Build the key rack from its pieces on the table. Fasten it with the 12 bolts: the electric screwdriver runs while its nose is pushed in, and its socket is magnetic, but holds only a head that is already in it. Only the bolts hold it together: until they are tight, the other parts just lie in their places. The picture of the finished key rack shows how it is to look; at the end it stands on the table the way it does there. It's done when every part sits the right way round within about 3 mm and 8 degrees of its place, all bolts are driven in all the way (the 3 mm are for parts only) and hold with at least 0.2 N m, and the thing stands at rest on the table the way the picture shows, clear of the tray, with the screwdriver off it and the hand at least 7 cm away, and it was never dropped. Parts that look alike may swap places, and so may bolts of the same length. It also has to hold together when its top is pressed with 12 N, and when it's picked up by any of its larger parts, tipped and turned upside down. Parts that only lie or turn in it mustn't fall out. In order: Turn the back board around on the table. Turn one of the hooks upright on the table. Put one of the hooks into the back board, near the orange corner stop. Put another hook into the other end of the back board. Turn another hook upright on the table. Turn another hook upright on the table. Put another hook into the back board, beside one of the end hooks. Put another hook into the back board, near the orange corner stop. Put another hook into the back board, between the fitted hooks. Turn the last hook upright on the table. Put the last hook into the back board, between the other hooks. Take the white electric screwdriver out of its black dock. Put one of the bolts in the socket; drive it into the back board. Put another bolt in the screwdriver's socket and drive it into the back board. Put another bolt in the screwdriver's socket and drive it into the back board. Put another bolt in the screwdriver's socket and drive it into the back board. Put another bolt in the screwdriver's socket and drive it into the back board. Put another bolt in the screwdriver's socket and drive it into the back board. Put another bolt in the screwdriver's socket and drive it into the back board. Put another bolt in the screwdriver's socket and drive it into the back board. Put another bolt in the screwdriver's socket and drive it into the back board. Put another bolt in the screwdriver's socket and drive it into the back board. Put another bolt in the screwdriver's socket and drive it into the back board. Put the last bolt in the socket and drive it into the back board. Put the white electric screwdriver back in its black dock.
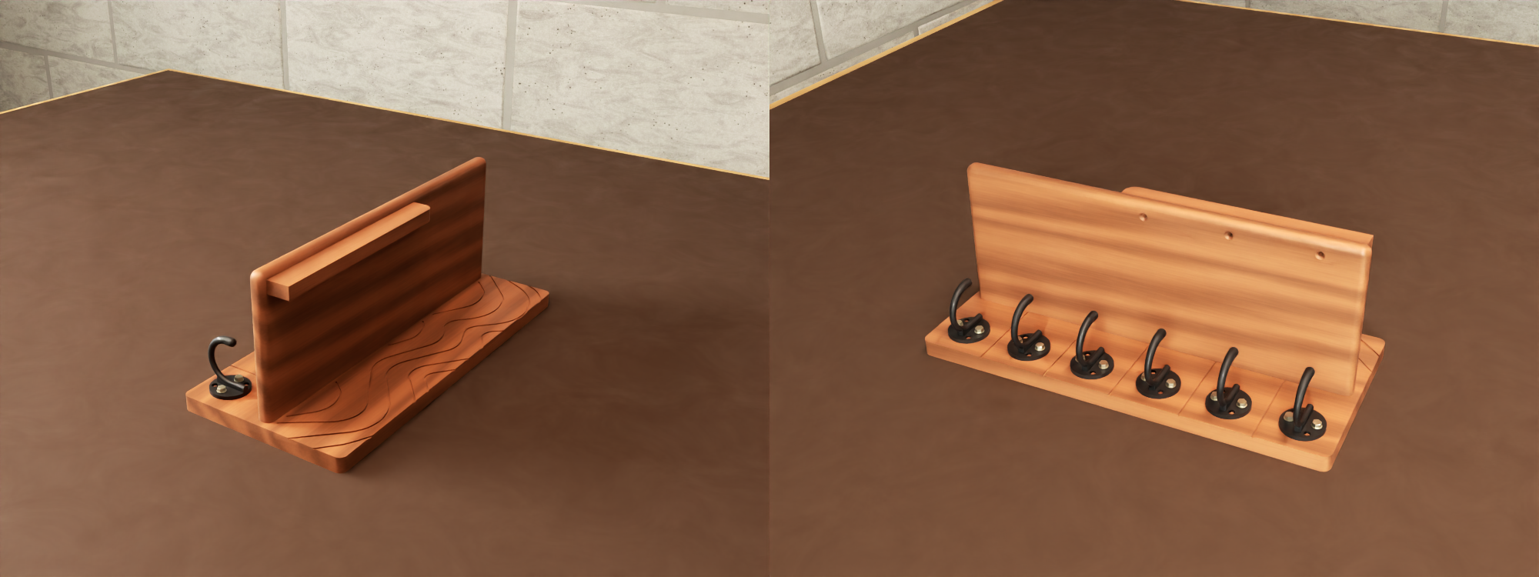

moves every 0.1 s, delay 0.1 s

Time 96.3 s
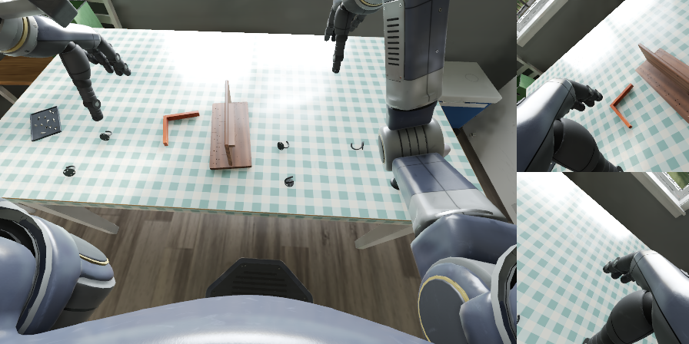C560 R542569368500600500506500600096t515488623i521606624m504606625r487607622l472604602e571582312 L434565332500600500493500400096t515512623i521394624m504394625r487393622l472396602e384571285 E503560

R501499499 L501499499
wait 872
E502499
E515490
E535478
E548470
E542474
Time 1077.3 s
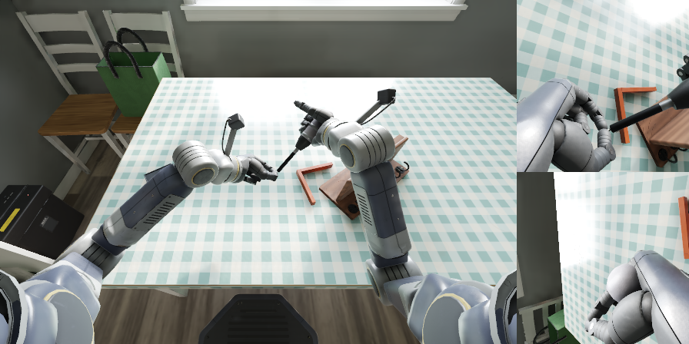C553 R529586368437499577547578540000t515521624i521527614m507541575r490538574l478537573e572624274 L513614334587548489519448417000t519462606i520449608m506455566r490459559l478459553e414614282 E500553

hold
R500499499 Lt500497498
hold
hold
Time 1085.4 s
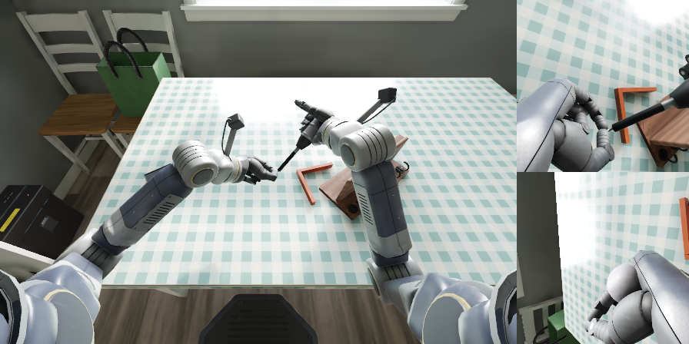C553 R529586368437499577548578540000t515521624i521527614m507541575r490538574l478537573e572624274 L512614334587548489519448417000t518461606i520449608m507455566r490459559l478459553e414614282 E500553

hold
hold
hold
hold
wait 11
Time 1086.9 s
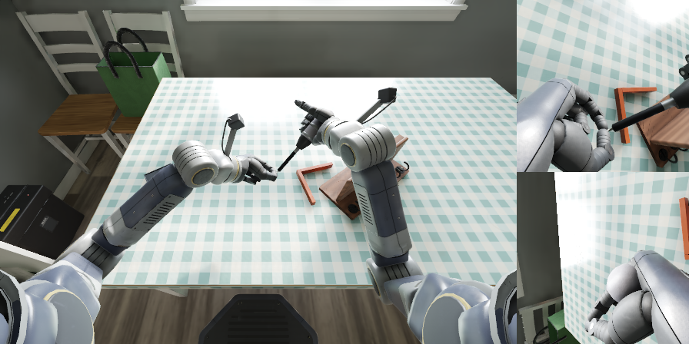C553 R529586368437499577548578540000t515521624i521527614m507541575r490538574l478537573e572624274 L512614334587548489519448417000t518461606i520449608m507455566r490459559l478459553e414614282 E500553

hold
L500500499t501497499
Lt500499499i500501499
Lt500501500i500499500
Lt500502500i500498501
Lt500503500i500496501
Lt500506500i499492500m500500501r500500501l500500501
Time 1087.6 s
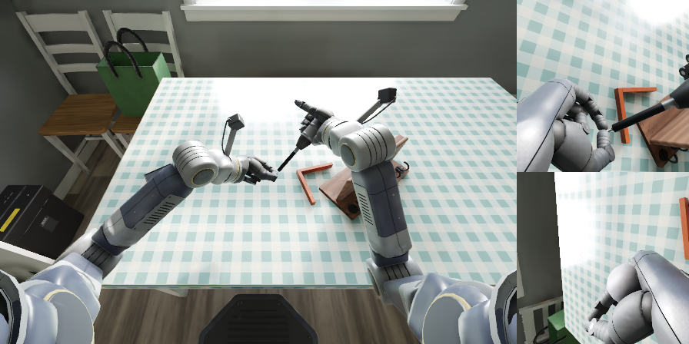C553 R529586368437499577548578540000t516521624i521527614m507541575r490538574l478537573e572624274 L512614334587548489519448417000t518463606i520448609m507455566r490459559l478459553e414614282 E500553

Lt500507501i499490499m500501504r500501503l500500502
Lt500504500i499492499m500501505r500501505
Li499496500m500500505r500501505l500500502
Li499499500m500500504r500500502
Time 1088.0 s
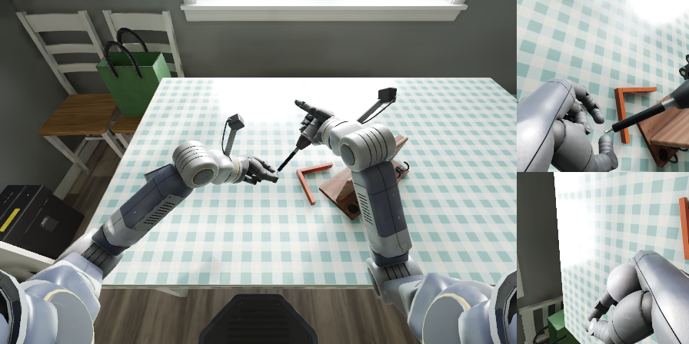C553 R529586368437499577547578540000t516521624i521527614m507541575r490538574l478537573e572624274 L512614334587548489519448417007t518469606i519437608m507456570r490460563l478460555e414614282 E500553

Lr500500502l500500502
R503495502 L497502496
R508490505e509493509 L492506493m500500501
R515490500500499499500 L485510494500505502500l501500501e489501488
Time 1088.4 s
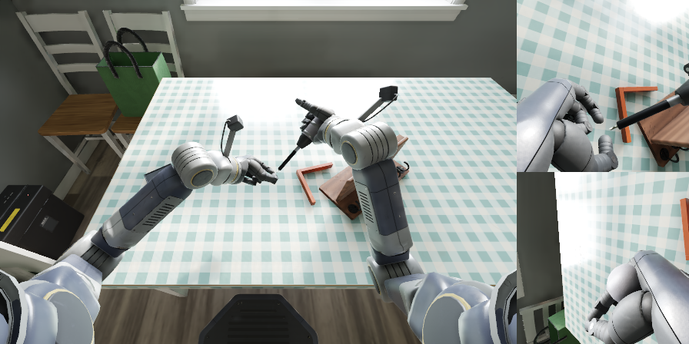C553 R530585369437499577547578540000t516521624i521527614m507541575r490538574l478537573e573624275 L512615333587548489519448417007t518469606i518437608m507457573r490460566l478460557e414615281 E500553

R521492491501497498500 L480511498501513504500
R525493486502494496500 L476511502502521506500
R526492485504491494500 L474510505504527507500l500501501
R526493486506488493500 L473507507505530508500
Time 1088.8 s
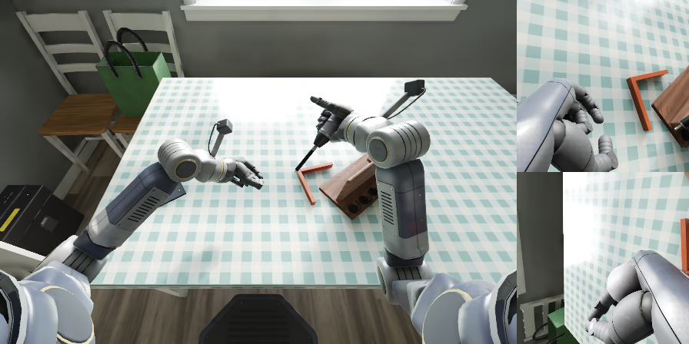C553 R540581365432499573548575545000t516521624i521527614m507541575r490538574l478537573e577623273 L502620333579554471502451413007t518469606i518437608m507457574r490460566l479460558e408613278 E500553

R525494486508486492500e511503479 L473505508506532507500
R526495485510485491500 L474504508507532506500
R526496485511484491500 L475504508508532506500
R526498484512482491500 L476504508509532505500
